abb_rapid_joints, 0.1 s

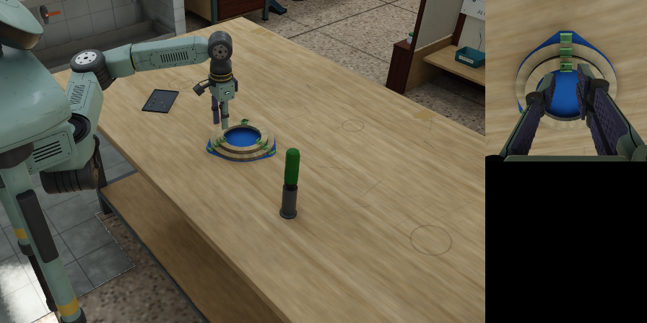R joints -61 98 81 97 81 98 158, 733 111 100, -1 0 -100, 25 97 0, 27. Torso joints 580. Base. Camera 8 -901 927, 49 61 -62, 78 -62 0
MoveAbsJ [-61.4,97.9,81.4,96.8,80.8,97.7,157.6], vmax, fine, tool0;
g_MoveTo 26.8;
Set_torso [580.1];
Set_base [0.0,0.0,0.0];

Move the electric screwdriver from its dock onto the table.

MoveAbsJ [-61.5,97.9,81.4,96.8,80.8,97.7,157.7], vmax, fine, tool0;
Set_base [0.0,0.9,0.0];
